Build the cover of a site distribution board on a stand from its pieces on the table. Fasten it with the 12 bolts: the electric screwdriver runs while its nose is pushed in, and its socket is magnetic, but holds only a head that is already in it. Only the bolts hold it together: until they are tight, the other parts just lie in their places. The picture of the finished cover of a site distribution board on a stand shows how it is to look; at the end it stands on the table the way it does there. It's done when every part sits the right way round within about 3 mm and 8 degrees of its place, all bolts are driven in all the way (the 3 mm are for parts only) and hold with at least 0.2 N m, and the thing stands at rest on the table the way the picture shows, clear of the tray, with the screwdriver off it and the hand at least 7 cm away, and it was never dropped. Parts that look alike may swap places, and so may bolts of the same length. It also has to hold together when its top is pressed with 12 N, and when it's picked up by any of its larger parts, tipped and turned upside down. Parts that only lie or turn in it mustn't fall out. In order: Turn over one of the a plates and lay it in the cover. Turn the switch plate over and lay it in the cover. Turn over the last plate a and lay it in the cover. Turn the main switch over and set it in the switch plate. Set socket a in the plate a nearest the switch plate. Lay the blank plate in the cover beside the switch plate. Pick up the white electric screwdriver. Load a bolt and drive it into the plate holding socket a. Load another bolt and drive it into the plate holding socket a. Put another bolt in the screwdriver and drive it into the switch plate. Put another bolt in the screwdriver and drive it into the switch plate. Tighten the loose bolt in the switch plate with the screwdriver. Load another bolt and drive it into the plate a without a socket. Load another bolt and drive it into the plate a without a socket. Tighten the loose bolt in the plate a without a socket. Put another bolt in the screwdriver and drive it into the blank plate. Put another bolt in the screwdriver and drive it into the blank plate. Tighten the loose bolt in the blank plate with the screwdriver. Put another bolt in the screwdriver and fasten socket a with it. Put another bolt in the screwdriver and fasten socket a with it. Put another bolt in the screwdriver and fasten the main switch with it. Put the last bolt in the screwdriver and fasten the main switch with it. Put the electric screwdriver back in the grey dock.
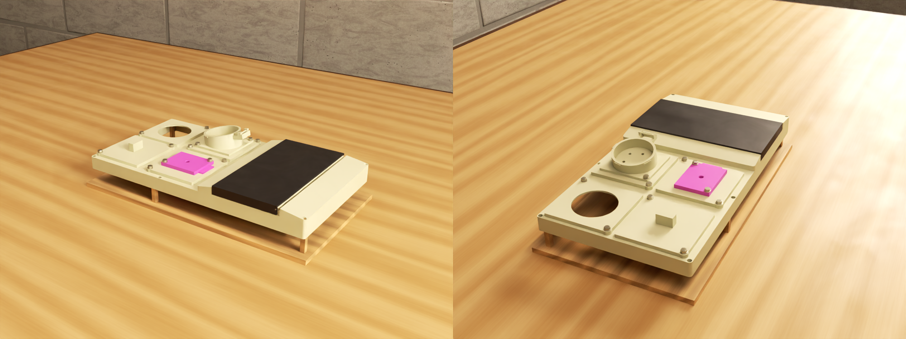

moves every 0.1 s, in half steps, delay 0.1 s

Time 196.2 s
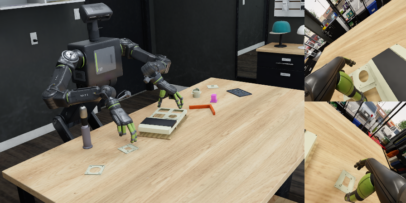C519 R461669619500600498564498424084t515497624i524596626m506597625r490540566l479540560e370628658 L513658688502600502404501529096t515512623i523395625m506394625r490460566l479461560e507621769

R503534501i500501500m500499500e505506504
R506534501t500507501i500499500m500498500r500500499l500500499
R503532501t500501500m500499500r500500501l500499500 L501498502
R500526504t500499500m500499500
